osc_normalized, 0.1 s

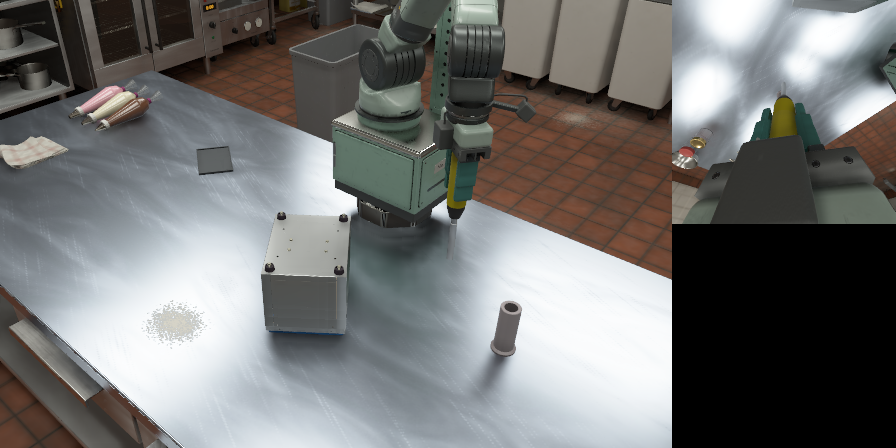R 340 360 360, 0 0 -100, -61 -80 0, 32. Camera 1136 790 892, -62 -54 -57, -66 75 0

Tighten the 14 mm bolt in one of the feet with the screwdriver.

[0.073, -0.120, -0.010, -0.004, -0.003, -0.073, 0.99]
